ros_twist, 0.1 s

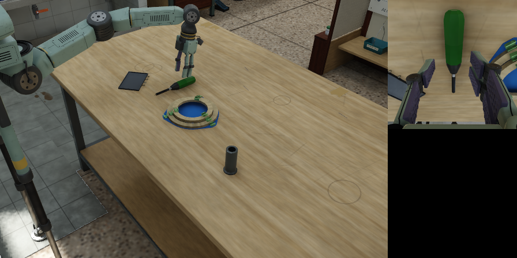R 845 -134 83, -21 0 -98, -2 -100 0, 55. Base. Camera -43 -1311 927, 49 61 -62, 78 -63 0

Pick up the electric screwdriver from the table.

twist: {linear: {x: -0.011, y: -0.003, z: -0.080}, angular: {x: 0.00, y: 0.00, z: 0.00}}
gripper: {position: 0.055}
cmd_vel: {linear: {x: 0.000, y: 0.000}, angular: {z: 0.00}}
